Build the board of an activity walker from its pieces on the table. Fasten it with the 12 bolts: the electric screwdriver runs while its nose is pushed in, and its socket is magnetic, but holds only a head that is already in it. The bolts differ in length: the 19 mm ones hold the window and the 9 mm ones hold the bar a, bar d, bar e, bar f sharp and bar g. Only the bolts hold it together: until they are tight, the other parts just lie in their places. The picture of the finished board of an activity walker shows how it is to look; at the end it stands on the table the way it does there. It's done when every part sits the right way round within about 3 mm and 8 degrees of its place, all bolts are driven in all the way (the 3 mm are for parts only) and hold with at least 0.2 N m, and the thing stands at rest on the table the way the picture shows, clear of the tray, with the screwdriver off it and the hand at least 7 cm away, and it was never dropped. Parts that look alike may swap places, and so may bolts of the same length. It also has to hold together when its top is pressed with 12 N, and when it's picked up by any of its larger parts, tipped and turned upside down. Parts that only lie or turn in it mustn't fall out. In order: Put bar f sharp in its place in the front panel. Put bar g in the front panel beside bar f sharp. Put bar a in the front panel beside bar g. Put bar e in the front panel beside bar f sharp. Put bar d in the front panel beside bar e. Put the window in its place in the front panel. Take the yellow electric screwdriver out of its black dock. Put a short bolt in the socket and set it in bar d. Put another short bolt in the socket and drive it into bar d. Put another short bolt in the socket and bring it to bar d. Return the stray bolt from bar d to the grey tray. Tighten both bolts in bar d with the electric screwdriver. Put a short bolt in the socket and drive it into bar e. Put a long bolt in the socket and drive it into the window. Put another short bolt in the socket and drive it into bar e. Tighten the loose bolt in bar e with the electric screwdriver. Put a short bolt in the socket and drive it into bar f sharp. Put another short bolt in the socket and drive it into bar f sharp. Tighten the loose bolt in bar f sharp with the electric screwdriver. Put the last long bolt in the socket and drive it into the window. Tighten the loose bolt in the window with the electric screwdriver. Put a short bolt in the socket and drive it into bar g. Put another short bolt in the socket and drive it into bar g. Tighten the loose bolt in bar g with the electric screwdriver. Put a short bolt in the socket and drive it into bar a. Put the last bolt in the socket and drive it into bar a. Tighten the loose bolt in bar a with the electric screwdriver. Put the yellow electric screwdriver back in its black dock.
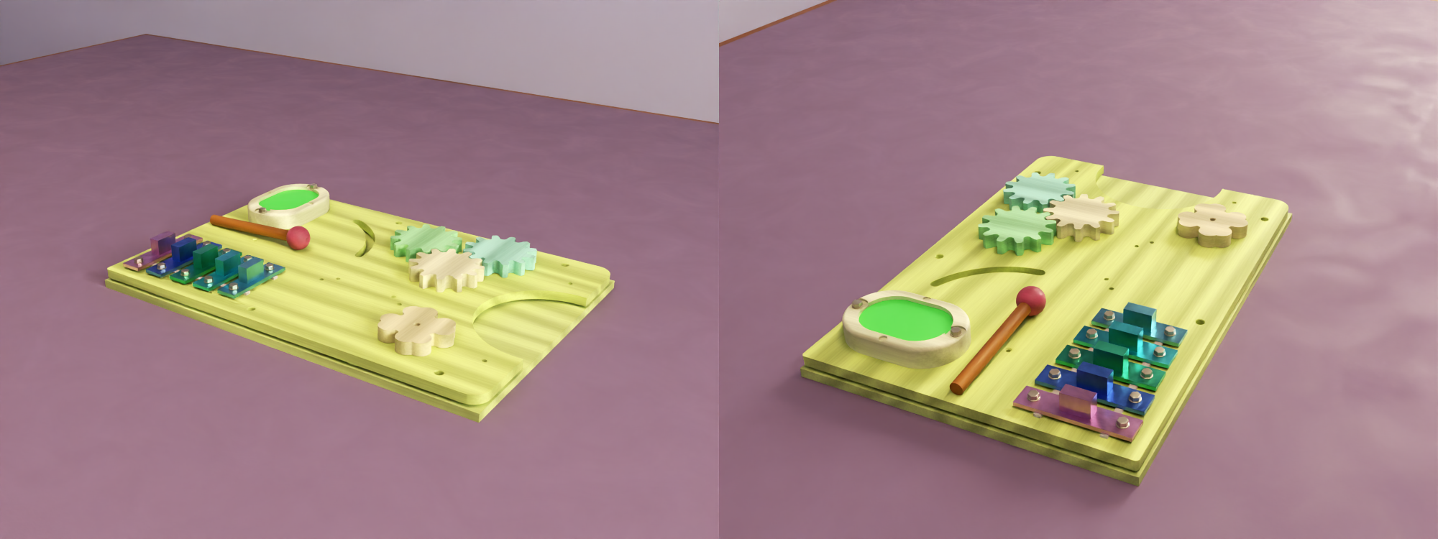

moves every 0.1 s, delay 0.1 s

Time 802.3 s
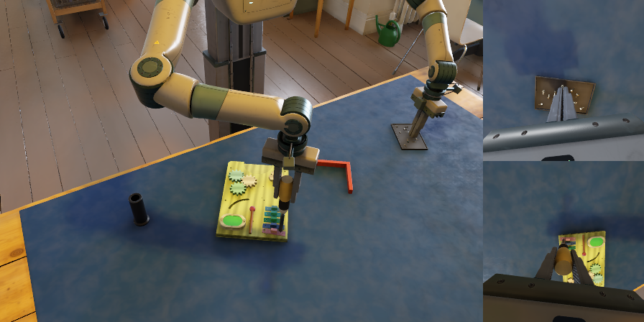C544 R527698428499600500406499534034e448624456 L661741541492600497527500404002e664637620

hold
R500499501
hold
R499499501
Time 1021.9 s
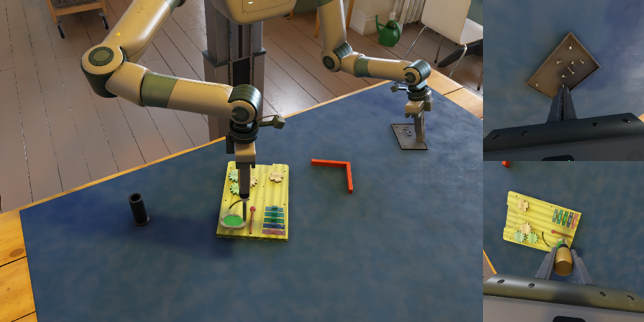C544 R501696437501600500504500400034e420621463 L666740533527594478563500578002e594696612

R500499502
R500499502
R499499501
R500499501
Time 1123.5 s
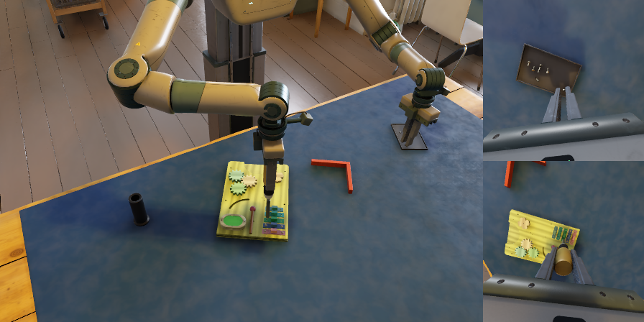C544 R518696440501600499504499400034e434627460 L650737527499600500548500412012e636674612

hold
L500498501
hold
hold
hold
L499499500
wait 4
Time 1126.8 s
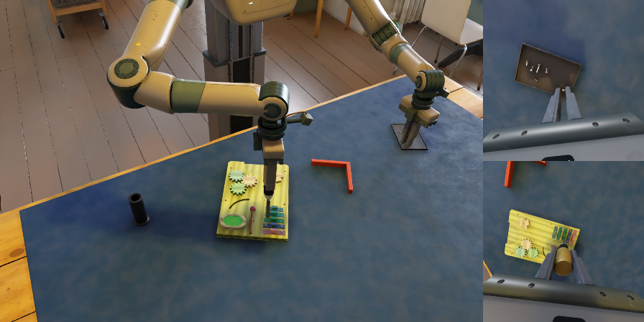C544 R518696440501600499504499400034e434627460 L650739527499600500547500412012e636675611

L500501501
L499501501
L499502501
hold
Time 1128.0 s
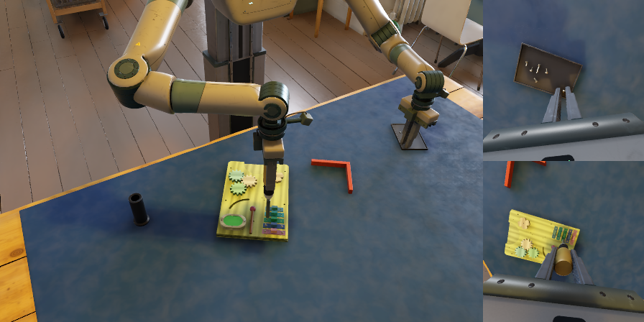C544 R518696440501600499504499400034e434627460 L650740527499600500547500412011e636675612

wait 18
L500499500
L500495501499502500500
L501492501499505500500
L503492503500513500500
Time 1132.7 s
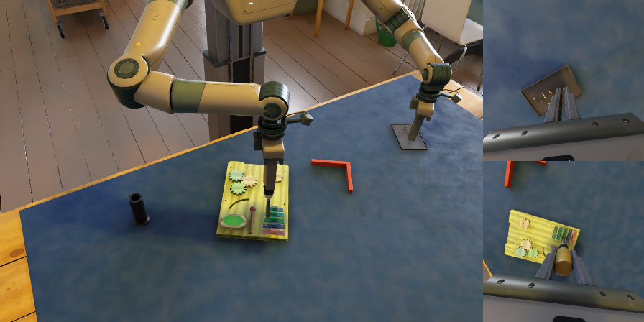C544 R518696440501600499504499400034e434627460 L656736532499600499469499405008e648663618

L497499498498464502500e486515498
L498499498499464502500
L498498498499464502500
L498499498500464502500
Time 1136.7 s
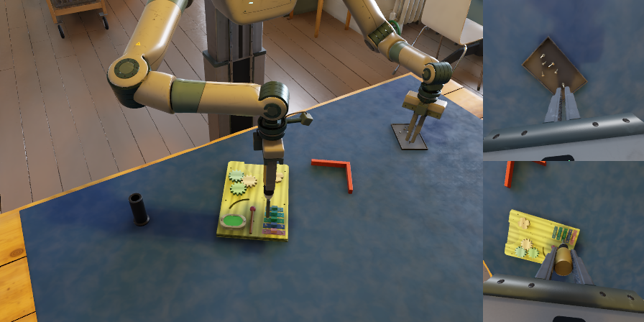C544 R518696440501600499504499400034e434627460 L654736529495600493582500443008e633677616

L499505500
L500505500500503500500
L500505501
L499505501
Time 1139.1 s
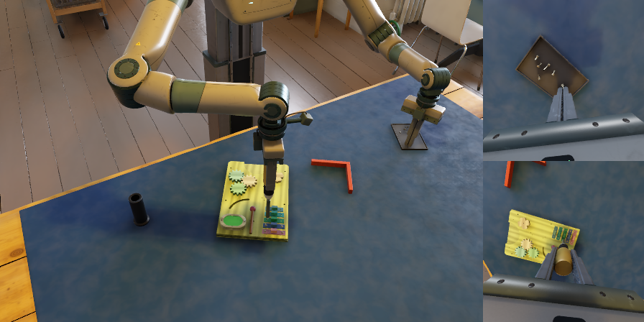C544 R518696440501600499504499400034e434627460 L653741529494600493577500436001e633677615

hold
hold
hold
L500499501
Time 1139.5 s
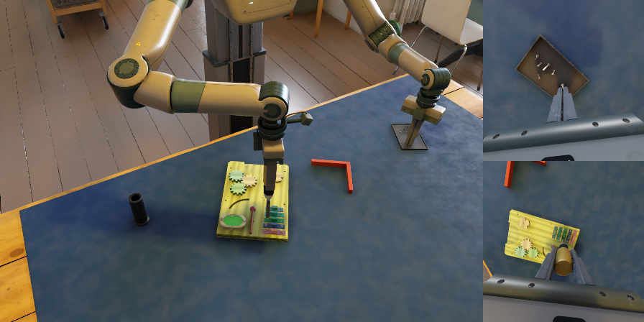C544 R518696440501600499504499400034e434627460 L653741529494600493577500436002e633677615

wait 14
R499499501
R498500502
R497501502
R498501502
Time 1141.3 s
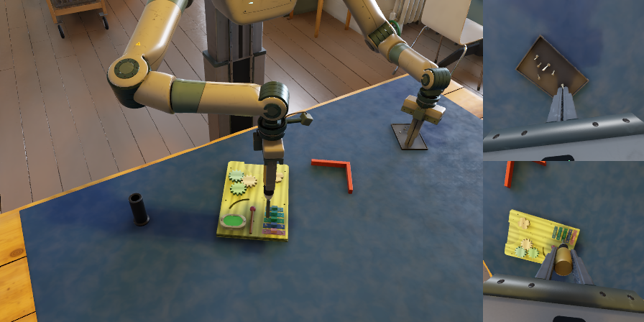C544 R518696440501600499504499400034e434627460 L653741529494600493577500436002e633677615

R498501502
R499501501
hold
R500500500
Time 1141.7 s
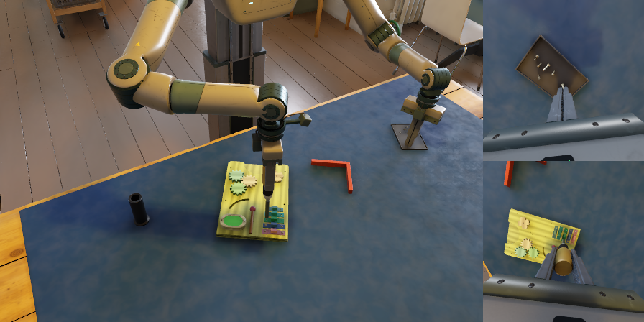C544 R517697440502600499504499400034e433627460 L653741529494600493577500436002e633677615

R500499501
R500499502
hold
R499499501
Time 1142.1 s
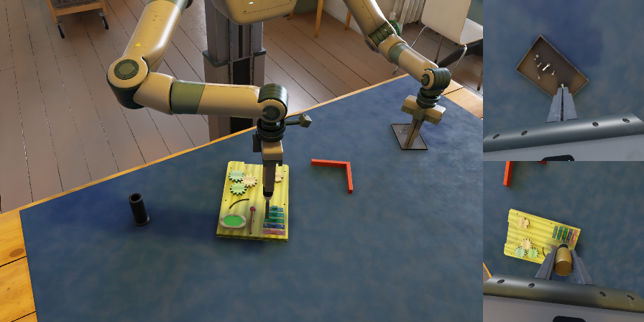C544 R517698440501600499504499400034e433628460 L653741529494600493577500436002e633677615

hold
R500499500
R500498501
R500498502
R499498501
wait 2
R500498501
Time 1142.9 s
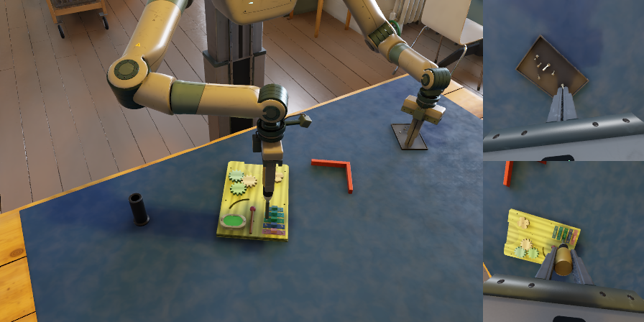C544 R517698440501600499504499400034e433628460 L653741529494600493577500436002e633677615

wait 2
R499499501
R500499500
hold
R500499501
R499498502
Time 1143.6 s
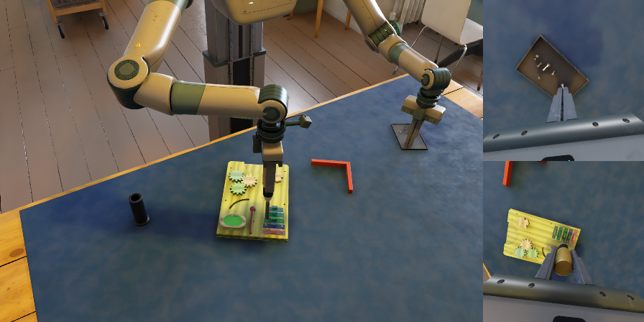C544 R518698440501600499504499400034e434628460 L653741529494600493577500436002e633677615

R498498501
hold
R500498500
R500498501
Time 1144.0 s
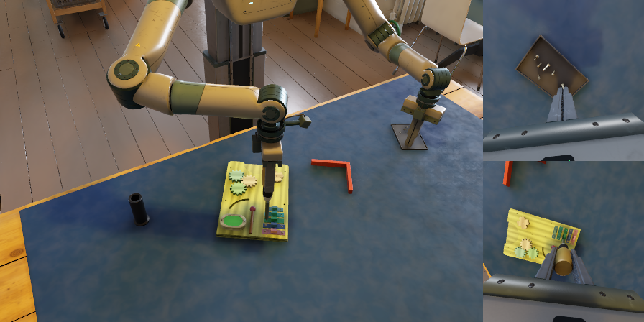C544 R517698440502600499504499400034e433628460 L653741529494600493577500436002e633677615

R500498502
hold
R499499502
R500500501
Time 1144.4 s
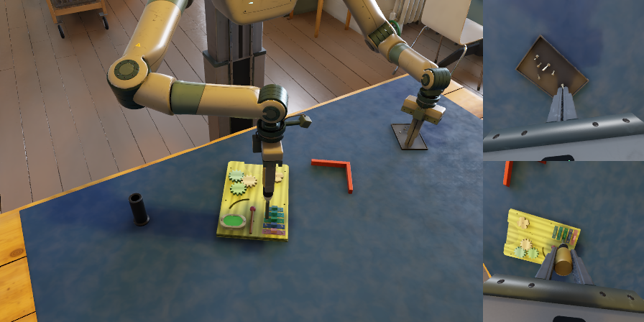C544 R517698440501600499504499400034e433628460 L653741529494600493577500436002e633677615

R500501501
hold
hold
R499499501
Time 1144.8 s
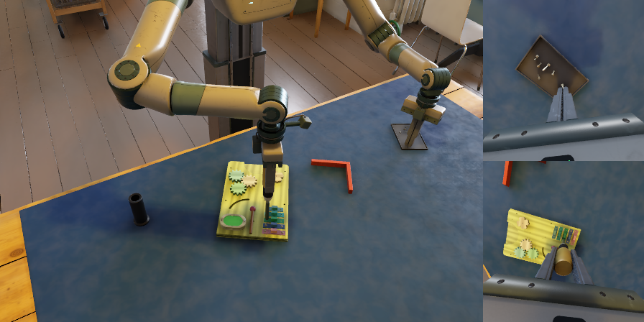C544 R518699440501600499504499400034e434628460 L653741529494600493577500436002e633677615

R498498501
R499499501
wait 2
R500499502
hold
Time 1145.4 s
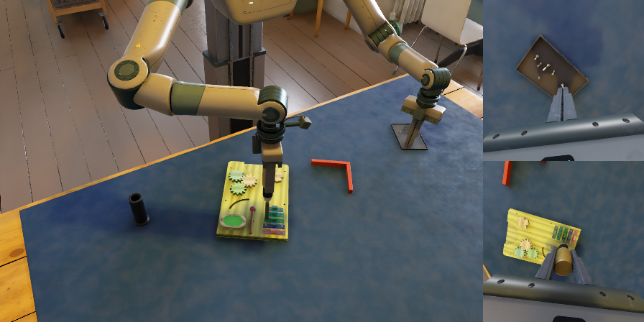C544 R517699440501600499504499400034e434628460 L653741529494600493577500436002e633677615

hold
R500499501
R500500501
hold
hold
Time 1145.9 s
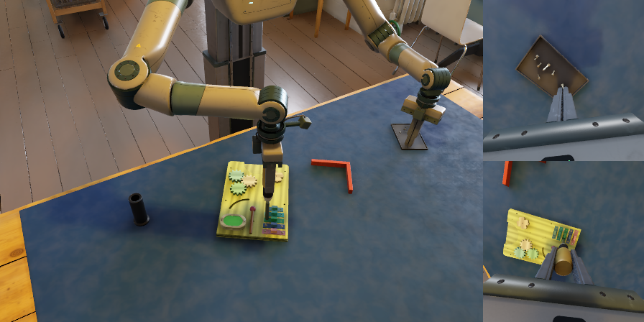C544 R518699440501600499504499400034e434628460 L653741529494600493577500436002e633677615

R500501501
R499498501
hold
hold
hold
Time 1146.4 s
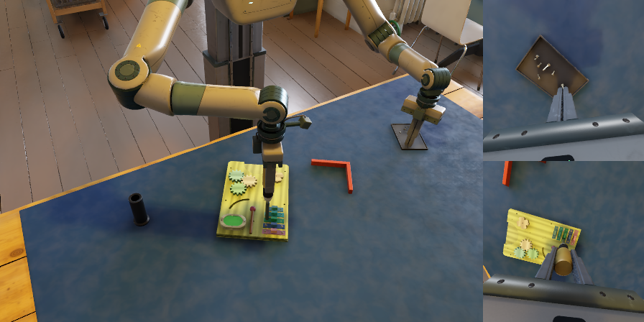C544 R518699440501600499504499400034e434628460 L653741529494600493577501436002e633677615

R500498501
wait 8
R500500501
R500502500
R500504500
R500505500
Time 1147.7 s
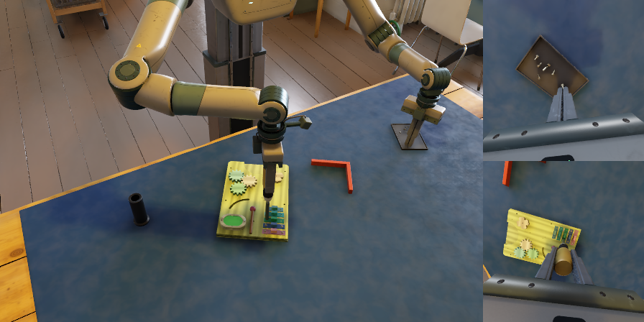C544 R518699440501600499504499400034e434628460 L653741529494600493577500436002e633677615

R499506500
R500504501
R499504501
hold
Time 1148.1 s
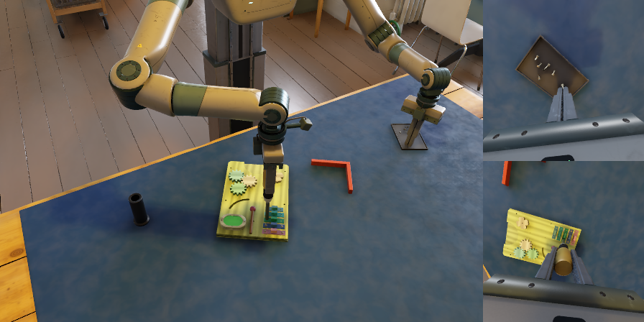C544 R518700440501600500504500400034e434629460 L653741529494600493577500436002e633677615

hold
hold
hold
R498504501
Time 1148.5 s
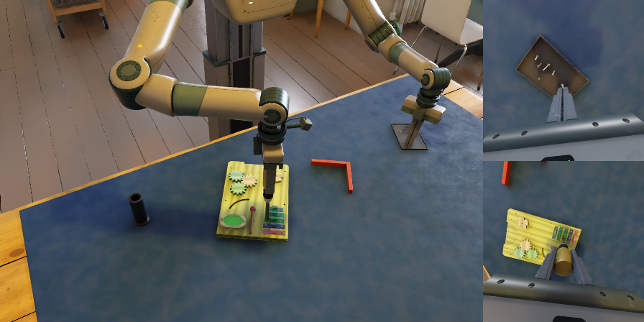C544 R518700440501600500504500400034e434629460 L653741529494600493577500436002e633677615

hold
hold
R499501500
R499498501
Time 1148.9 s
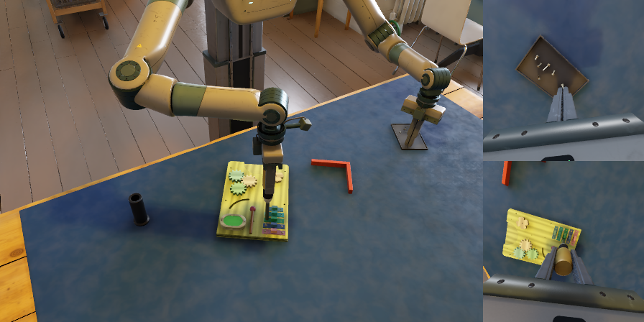C544 R518700440501600500504500400034e434629461 L653741529494600493577500436002e633677615

R499497501
hold
hold
hold
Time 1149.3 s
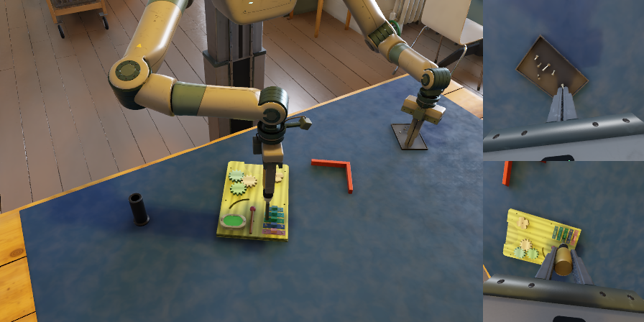C544 R518700440501600500504500400034e434629460 L653741529494600493577500436002e633677615

hold
hold
hold
hold
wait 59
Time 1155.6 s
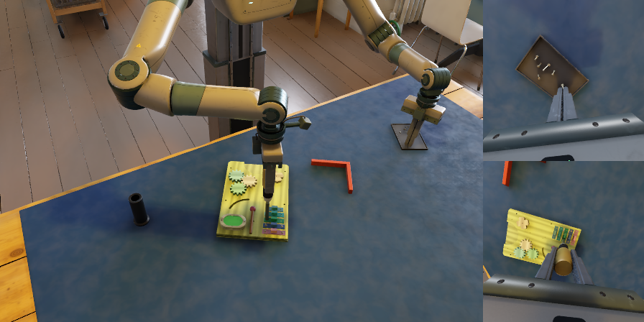C544 R518700440502600499504499400034e434629461 L653741529494600493577500436002e633677615

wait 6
L499498501
R499500499501500500500 L499492500
R499500497503500499500 L498485500499501500500
R498501494505500499500 L489477496497507500500
R497501491508500498500 L477473491494515499500
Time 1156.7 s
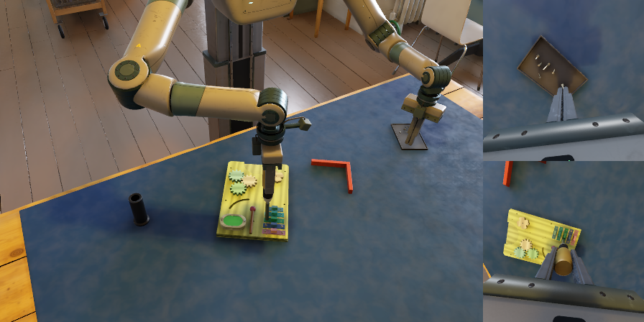C544 R517700439502600501504501400034e434628461 L653738528494600493577500436002e634676615

R497501489510500498500 L461478484491524499500
R497501486512500497500 L451486479488530498500
R497502485513500497500 L443492476486534497500
R497504484514500497500 L441496475485535496500e490508504
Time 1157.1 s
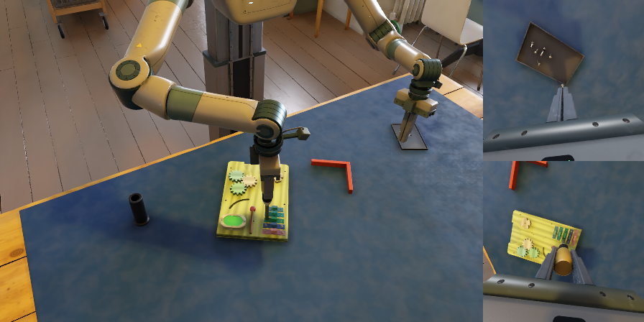C544 R516700435504599513504513401034e435628460 L641732523493599485557491419002e634676617

R497504484514500497500 L440497475485535495500
R497505484514499497500 L440498475484535494500
R496506484514499497500 L440497475484535492500
R496506484514500497500 L440496475484535491500e490507497
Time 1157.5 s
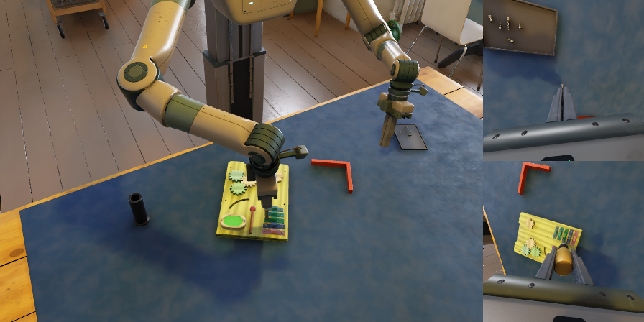C544 R515701429507595529505529404034e440629459 L622731515491595472521474406002e631678618

R497506486512500498500 L440496474484534490500
R497505488511500498500 L440496474483534489500
R498502492508500499500 L441497474483533487500
R499499495505500499500 L442497475483532486500e488508489
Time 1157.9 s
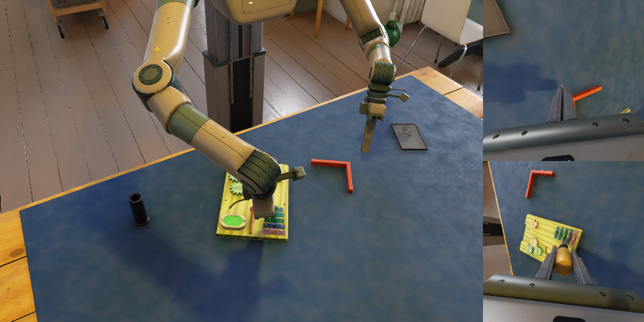C544 R514703424510590543506543410034e449629458 L603730506489591459481458411002e628680617

R500495499 L442496476483532485500
R500490500 L441495477483531484500
R500485501 L441495477483531483500e485509484
R500481503 L440495477482530482500
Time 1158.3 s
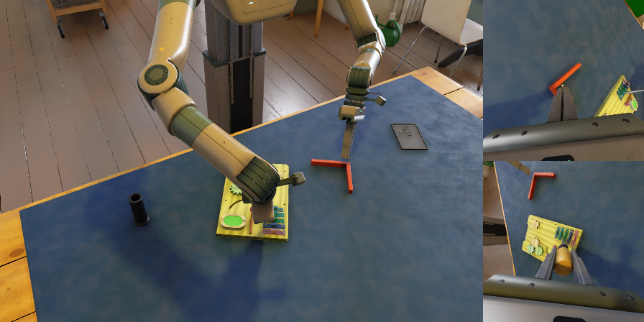C544 R514702423510588545506545411034e452629457 L585729498487584447445450434002e624683613

R504477514499500500500 L440495476482529481500
R509473526498500501500 L441495476482528480500
R515471541496500501500 L442495476482527479500
R519471551495500501500 L442496477482527478500e479509475
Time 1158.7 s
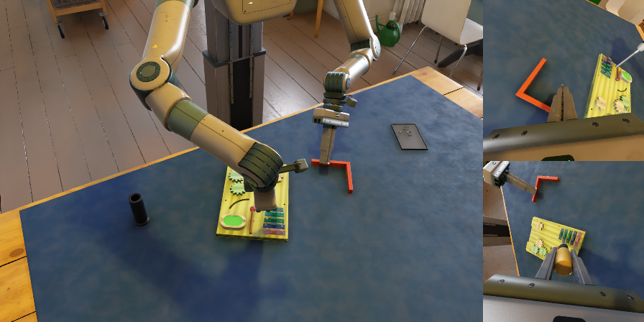C544 R516696427510589544506543410034e448627457 L565728490486575436418455466002e619686608

R522473557494500501500 L442496478482526477500
R523474558495500501500 L442496478482525476500
R520477551496500501500 L442496477482523476500
R516482541497500500500 L445495476483521476500
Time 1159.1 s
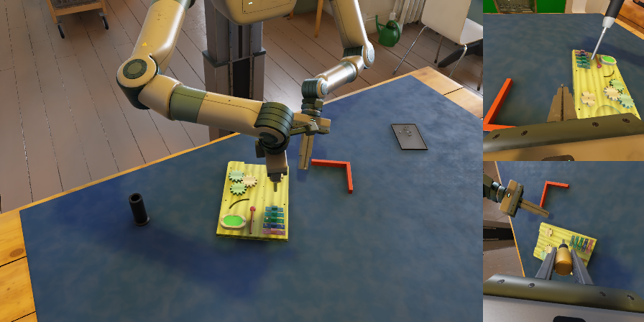C544 R523687444509593537505537407034e441626458 L547727483484566426403475499002e612689600

R511488528 L455494476486517481500
R507492517 L467493479490512486500
R504495510 L482494484495507492500
R503497506 L491495491
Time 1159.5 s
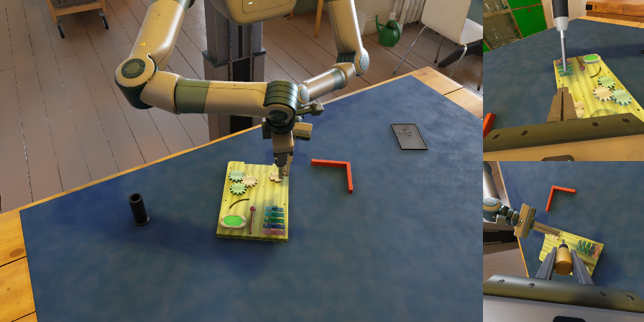C544 R526684453509593535505535406034e440626458 L532726475483557420402498519002e604690590

R503498505 L497497496
L499498498
R502497504 L500498498
R502497504 L500498498
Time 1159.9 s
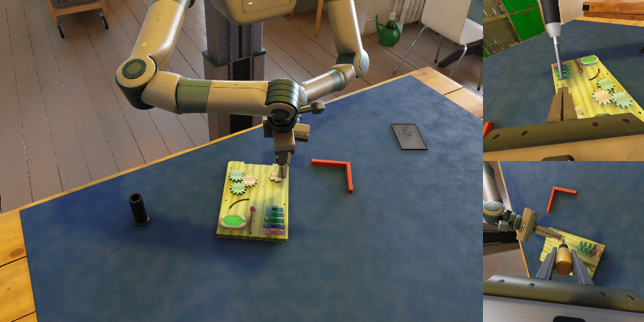C544 R527684454509593535505535406034e440626458 L531725473483557420402500521002e603689587

R502497504 L500497499
R502497504 L500498499e497501500
hold
R501497503 L500498500
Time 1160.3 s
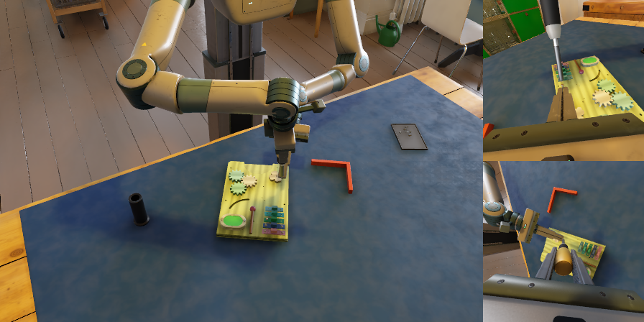C544 R527684455509593535505535406034e440626458 L531725472483557420402500521002e603689586

L501498500499500500500
hold
hold
hold
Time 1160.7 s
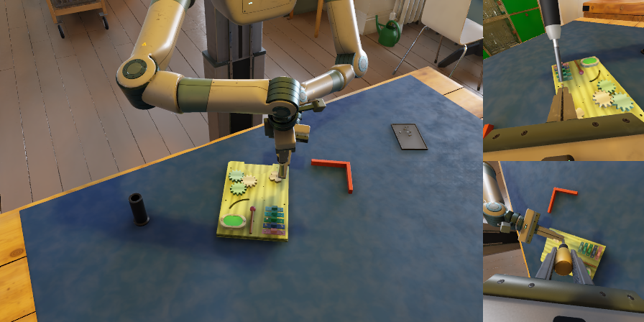C544 R527683455509593535505535406034e441626458 L531725471483557420402500521002e602690586

L500498502
hold
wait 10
L500496499500500499500
L500494498
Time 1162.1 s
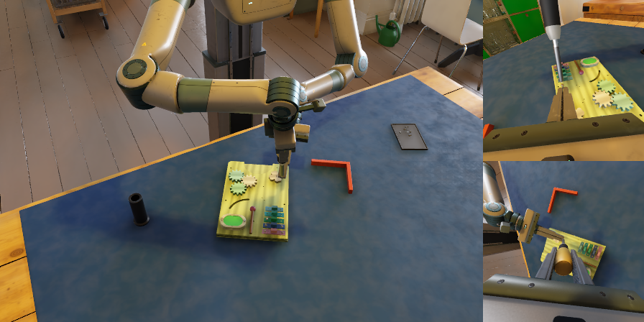C544 R527683455509593535505535406034e441626458 L531724472483557420402500521002e602690586

L500493498
hold
L500497501
L499497501
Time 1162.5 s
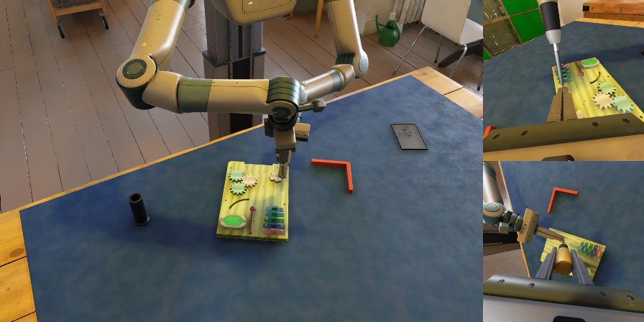C544 R527683455509593535505535406034e441626458 L531723471483557420402501521002e602689585

L500497502
hold
L500498501
hold
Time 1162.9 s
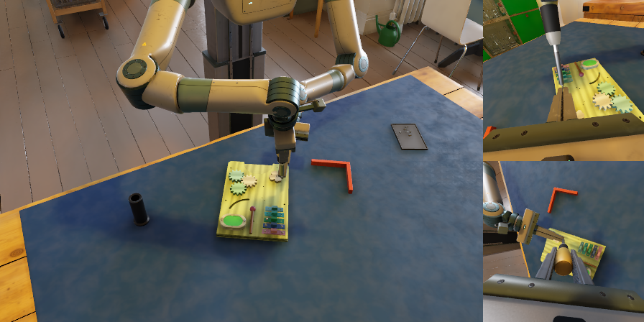C544 R527683455509593535505535406034e441626458 L530722471483557420402501521002e602689585

L500499500
L501499500
hold
L502498502
L501498502
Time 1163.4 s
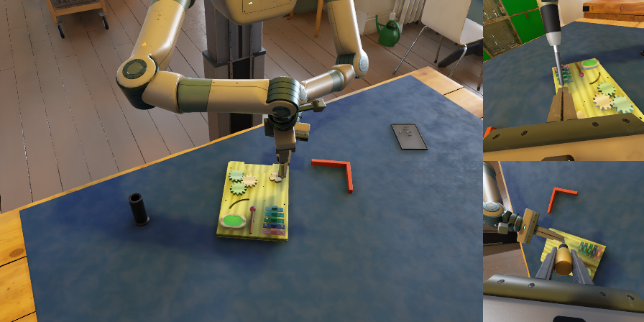C544 R527683455509593535505535406034e441626458 L531722470483557420402501521002e602689584

L500497502
L499498501
R500499502500502501500 L499498500
R501499502500510504500 L500498500
